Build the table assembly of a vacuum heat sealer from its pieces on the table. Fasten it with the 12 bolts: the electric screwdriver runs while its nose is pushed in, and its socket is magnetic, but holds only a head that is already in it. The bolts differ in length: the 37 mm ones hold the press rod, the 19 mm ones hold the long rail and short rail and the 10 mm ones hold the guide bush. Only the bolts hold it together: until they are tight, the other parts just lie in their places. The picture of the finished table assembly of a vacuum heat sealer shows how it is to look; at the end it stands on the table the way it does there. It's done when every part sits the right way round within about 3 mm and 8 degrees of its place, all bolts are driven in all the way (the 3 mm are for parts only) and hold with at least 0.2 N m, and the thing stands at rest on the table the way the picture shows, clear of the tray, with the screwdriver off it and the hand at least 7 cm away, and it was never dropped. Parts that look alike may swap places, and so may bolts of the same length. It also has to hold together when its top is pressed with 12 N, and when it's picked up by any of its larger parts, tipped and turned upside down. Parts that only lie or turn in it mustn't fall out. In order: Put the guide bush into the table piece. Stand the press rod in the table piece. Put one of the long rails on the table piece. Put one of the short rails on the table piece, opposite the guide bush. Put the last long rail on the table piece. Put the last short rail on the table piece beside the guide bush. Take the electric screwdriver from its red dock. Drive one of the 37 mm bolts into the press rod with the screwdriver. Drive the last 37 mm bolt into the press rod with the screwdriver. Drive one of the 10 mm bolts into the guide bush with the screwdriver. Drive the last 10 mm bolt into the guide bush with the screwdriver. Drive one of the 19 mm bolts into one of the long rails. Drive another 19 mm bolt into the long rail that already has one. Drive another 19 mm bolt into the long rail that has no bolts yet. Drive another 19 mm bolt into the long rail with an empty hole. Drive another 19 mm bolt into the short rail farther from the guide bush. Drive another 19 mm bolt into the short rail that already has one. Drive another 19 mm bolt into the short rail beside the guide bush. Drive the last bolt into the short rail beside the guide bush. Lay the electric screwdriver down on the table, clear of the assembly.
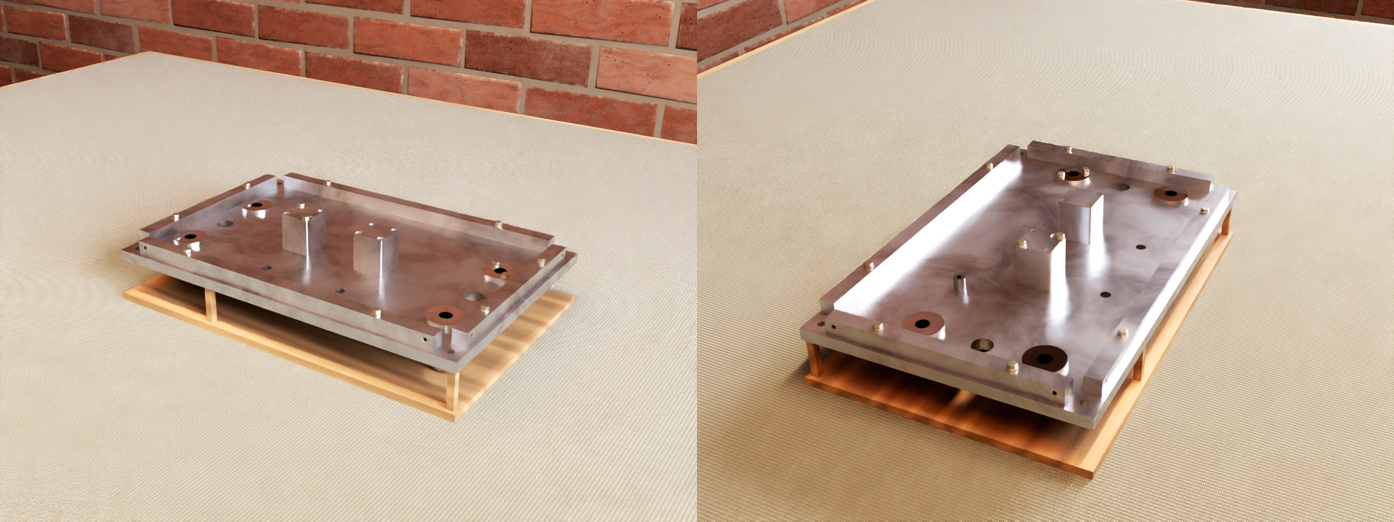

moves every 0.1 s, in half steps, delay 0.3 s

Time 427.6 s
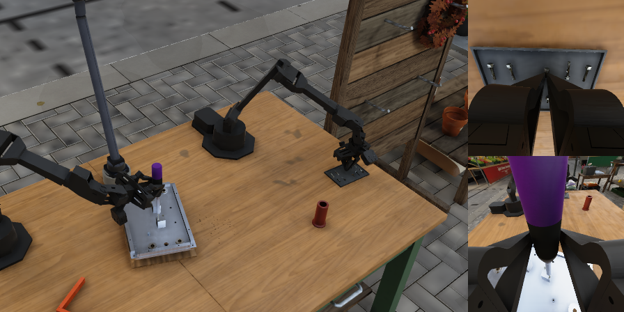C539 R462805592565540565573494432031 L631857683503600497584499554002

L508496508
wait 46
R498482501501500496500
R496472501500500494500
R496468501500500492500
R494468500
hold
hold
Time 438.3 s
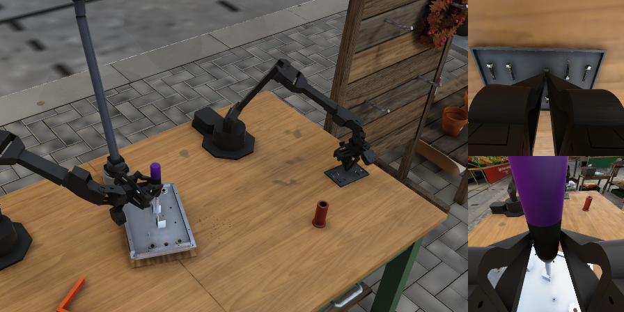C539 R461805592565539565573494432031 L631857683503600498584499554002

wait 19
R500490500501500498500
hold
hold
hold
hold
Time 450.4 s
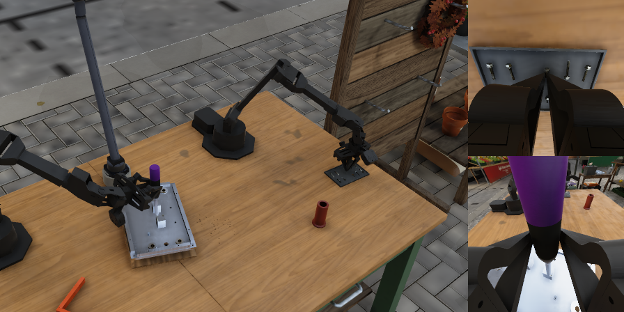C539 R460807593564540566573494432031 L631857683503600498584499554002

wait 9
R502474499
R507474496502502494500
R512474495
R514470494
R518468495
R518468495
hold
R514470495
hold
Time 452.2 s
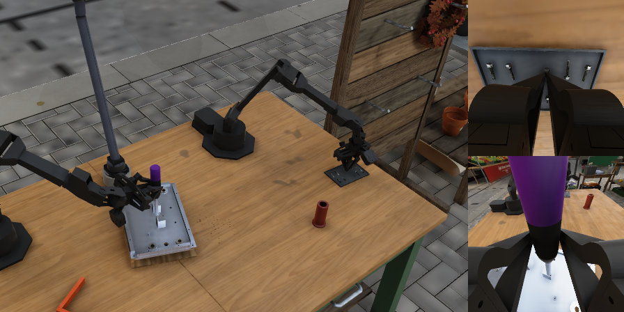C539 R460807593564540566573494432031 L631857683503600498584499554002

hold
R509470496
hold
hold
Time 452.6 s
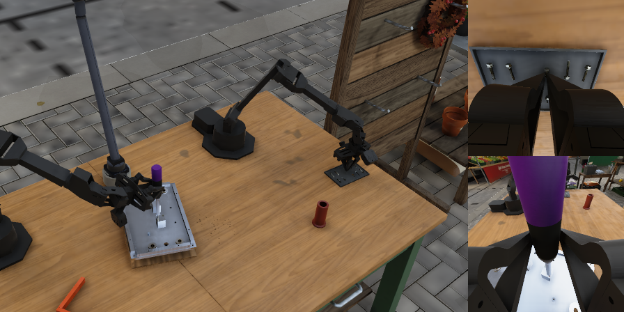C539 R461807592564540565573494432031 L631857683503600498584499554002

hold
hold
hold
hold
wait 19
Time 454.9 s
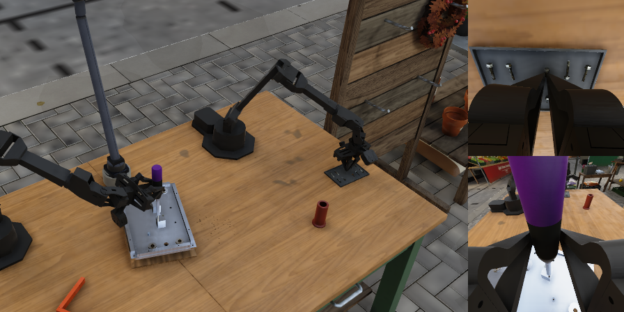C539 R461807592564540565573494432031 L631857683503600498584499554002

hold
hold
hold
hold
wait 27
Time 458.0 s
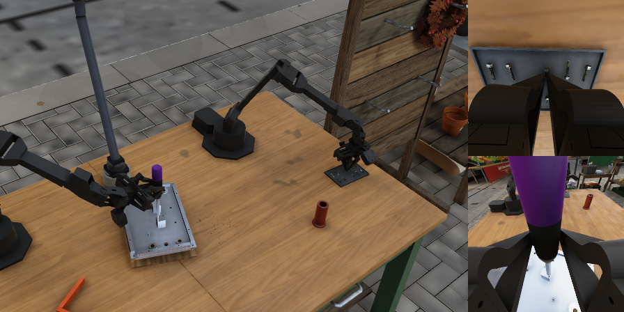C539 R461807592564540565573494432031 L631857683503600498584499554002

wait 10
R507472498504500495500 L507490506
R504482499 L498466499497496495500
R501490502503500497500 L489438489493494494500
R501494502 L470416475488486492500
R499496502 L455398459480480490500
R501498502 L434404445473474493500
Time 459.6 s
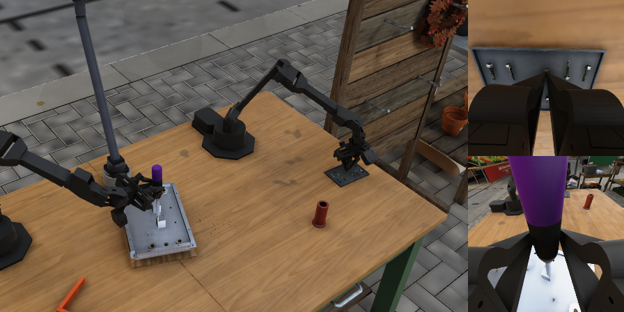C539 R461807592564540566573495432031 L631857683503600498584499554002

R502496501 L416420436468470495500
R502496501 L404438432467468499500
R501494502 L399452429465468505500
R501494502 L397460430464470509500
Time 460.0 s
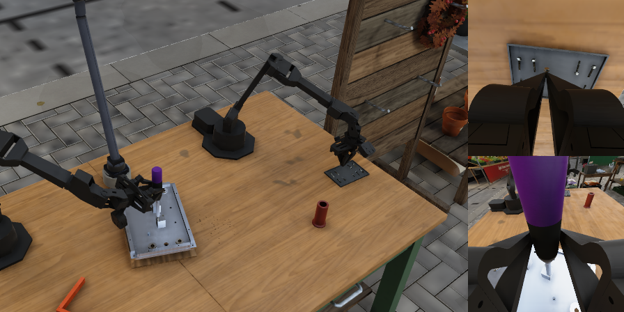C539 R461809592564540566573495432031 L624848679504599491578502562002

R501496502 L395462430463470513500
R499498502501500496500 L396462432464472517500
R499502502501498498500 L394464432467474522500
R498506501500498500500 L390464431469478529500
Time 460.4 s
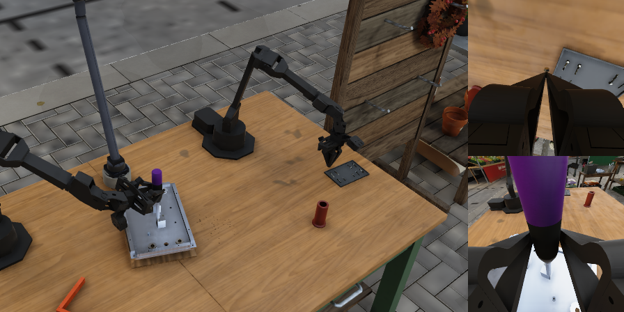C539 R461811593564540566573495432031 L609843669503597475566517573002

R498510499499498502500 L387466430471480531500
R496518499 L383464428473484536500
R494522500497500503500 L385464427475486539500
R494522500496500505500 L385462427480488542500
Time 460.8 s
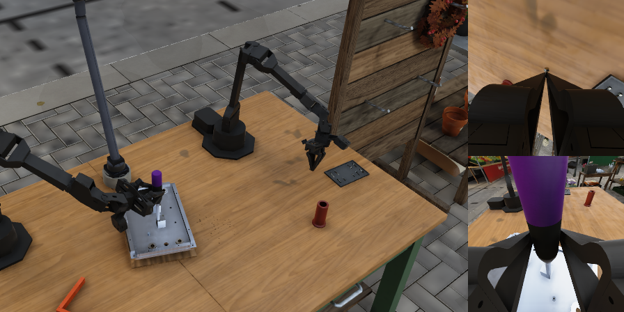C539 R461812593564540566574494433031 L592840660495591459551537577002

L390464426483490545500
L389468428487494546500
L390472433491496547500
L394474434495496548500
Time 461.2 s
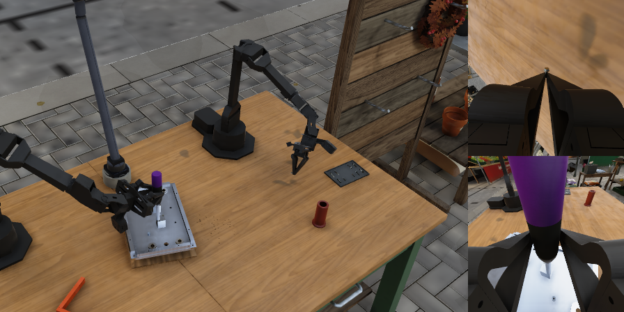C539 R461813593564540566574494433031 L574837649480583448534556576002

L398478435499498549500
L401476436503500551500
L403472436505500549500
R494518498 L408468435508500548500
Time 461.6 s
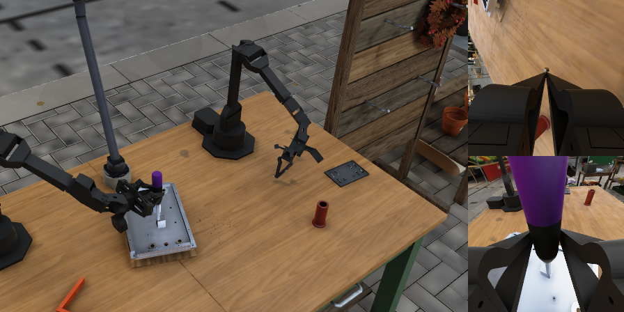C539 R461813593564540566573494432031 L557834639462573443515565574002

L408470433508502546500
L410472436511502544500
R494518498 L410474436513502545500
L411474438517502544500
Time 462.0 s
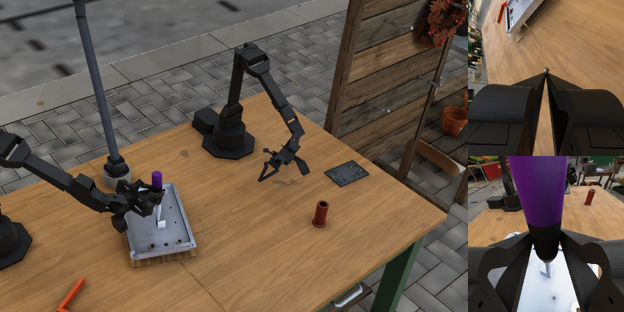C539 R461814593564541566574494433031 L542832630444562446496564577002

L413472441519504543500
R494520498 L414470441519504543500
L416468442520504541500
L418470444522504541500
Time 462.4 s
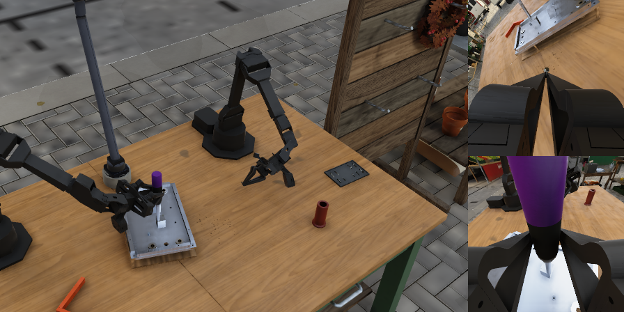C539 R461814593563541566574494433031 L528830621429551451482554582002

R494520498 L419472447524506540500
L419472449525506538500
R494520498 L421472449523506535500
L426470453522506533500
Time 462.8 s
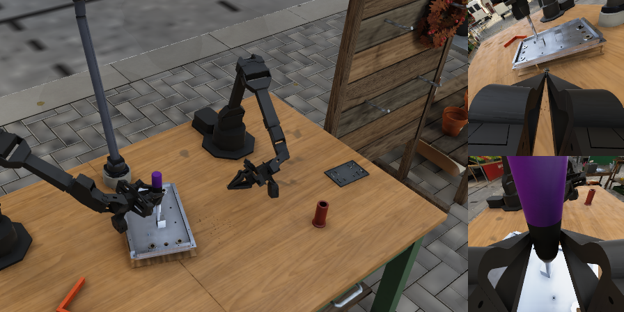C539 R461814593563541566574494433031 L513827612417538460472534590002

L433472457521506529500
L446474462516504523500
R494520498 L458476470512504518500
L471478478507502512500
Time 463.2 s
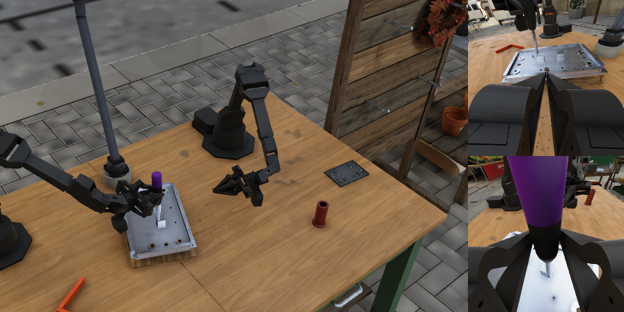C539 R461814593563541566574494433031 L502825606410528467470516594002

R492520498 L484478483502502509500
L491480487
R494520498
hold
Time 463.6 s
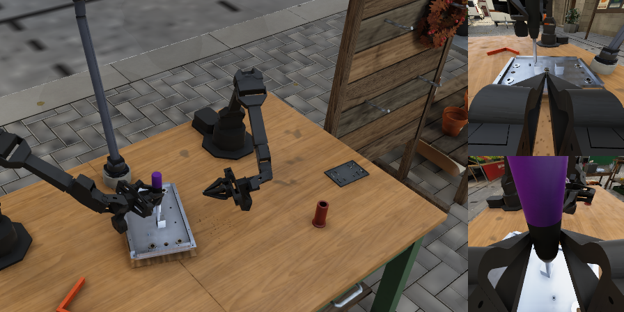C539 R461814593563540566574494433031 L495824602407522471471503596002

hold
hold
hold
hold
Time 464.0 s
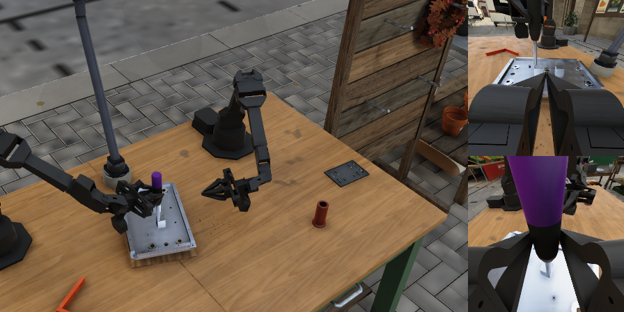C539 R461814593563540566574494433031 L494824601406520472471501596002

hold
R495520496499498504500
hold
R493520496
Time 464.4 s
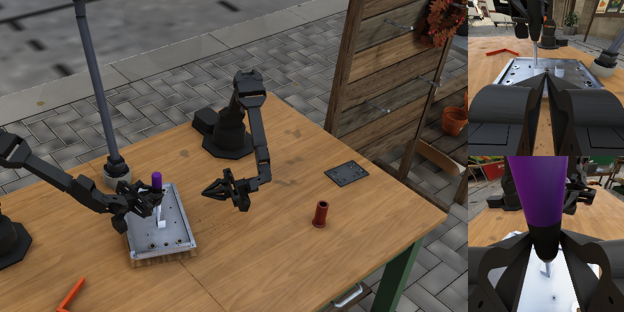C539 R461814593563540566574494433031 L494824601406520472471501596002

hold
hold
hold
hold
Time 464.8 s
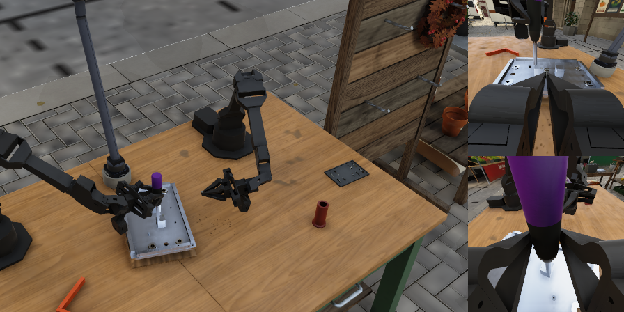C539 R461815593563540566574494433031 L494824601406520472471501596002

hold
hold
hold
hold
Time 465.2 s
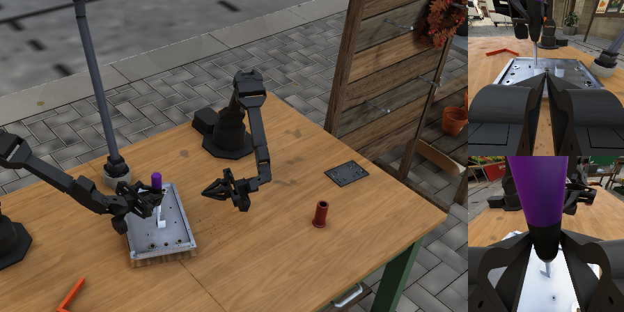C539 R461815593563540567574494433031 L494824601406520472471501596002

hold
hold
hold
hold
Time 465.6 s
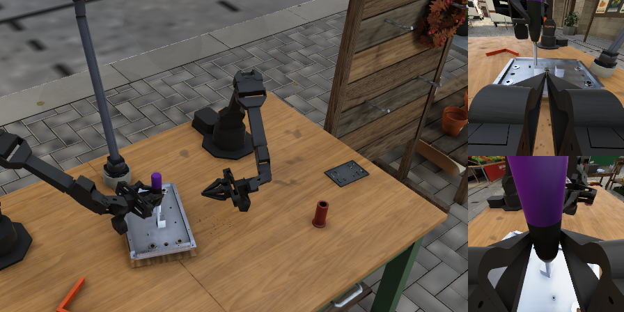C539 R461815593563540567574494433031 L494824601406520472471501596002

hold
hold
R495516496
hold
